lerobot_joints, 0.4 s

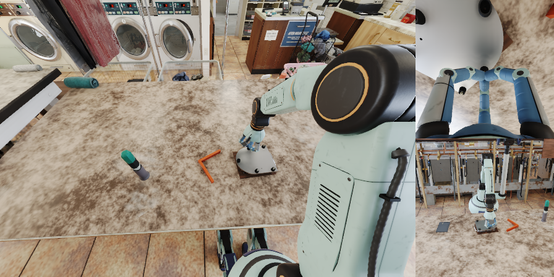R joints 3 21 105 0 43 -20, 454 -22 56, -1 0 -100, 95 30 -1, 0, tips 0 -7 131, 6 3 131, -7 3 132. Torso joints 155. Base. Camera 57 207 639, 62 -3 -78, -4 -100 0
{"j1.pos": 2.6, "j2.pos": 21.1, "j3.pos": 105.2, "j4.pos": 0.3, "j5.pos": 42.6, "j6.pos": -20.4, "grip.pos": 0, "thumb_x.pos": 0.0, "thumb_y.pos": -7.2, "thumb_z.pos": 131.3, "index_x.pos": 6.2, "index_y.pos": 3.4, "index_z.pos": 131.2, "middle_x.pos": -7.1, "middle_y.pos": 3.4, "middle_z.pos": 131.5, "t1.pos": 155.0, "forward.pos": 0.0, "left.pos": 0.0, "turn_left.pos": 0.0}

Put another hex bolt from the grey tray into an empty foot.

{"j1.pos": 2.6, "j2.pos": 20.8, "j3.pos": 105.1, "j4.pos": 0.3, "j5.pos": 43.0, "j6.pos": -20.4, "grip.pos": 0, "thumb_x.pos": 0.0, "thumb_y.pos": -6.3, "thumb_z.pos": 130.5, "index_x.pos": 5.5, "index_y.pos": 2.5, "index_z.pos": 130.6, "middle_x.pos": -5.3, "middle_y.pos": 2.5, "middle_z.pos": 130.5, "t1.pos": 155.0, "forward.pos": 0.0, "left.pos": -0.2, "turn_left.pos": 0.0}
